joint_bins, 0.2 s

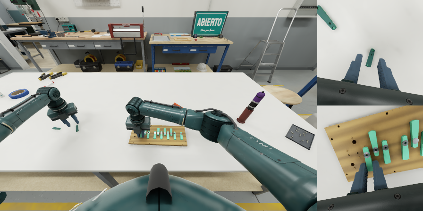R joints 66 -5 -83 67 64 -88 -106, 444 96 38, 0 0 -100, -4 -100 0, 13. L joints 56 54 -55 58 70 -85 -149, 516 499 47, 1 1 -100, 54 -84 -1, 32. Torso joints 373. Base. Head 0 42. Camera 113 0 548, 74 0 -67, 0 -100 0

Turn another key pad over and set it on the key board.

127 127 127 127 127 129 127 1 128 126 128 124 127 130 127 75 128 128 128 128 128 128
